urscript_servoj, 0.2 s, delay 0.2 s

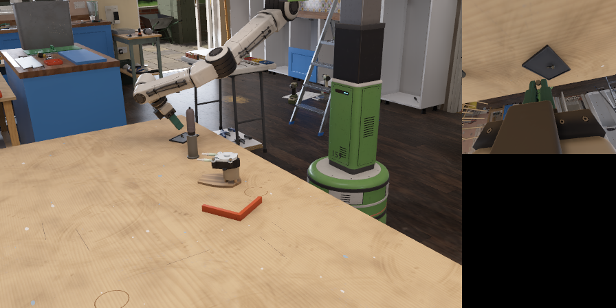R joints -18 62 93 56 -87 -99 -36, 749 -152 71, -54 5 -84, -8 -100 0, 11. Torso joints 489. Base. Camera 1449 1584 645, -45 -82 -36, -87 49 -4
servoj([-0.3218, 1.0791, 1.6249, 0.9745, -1.5174, -1.7297, -0.6246])
rq_move(226)
set_torso([0.489])
set_base([0.000, 0.000, 0.0000])

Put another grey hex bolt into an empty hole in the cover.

servoj([-0.5791, 1.1934, 1.6242, 1.4266, -1.4755, -1.7394, -0.8103])
rq_move(255)
set_torso([0.488])
set_base([0.000, 0.000, -0.0001])
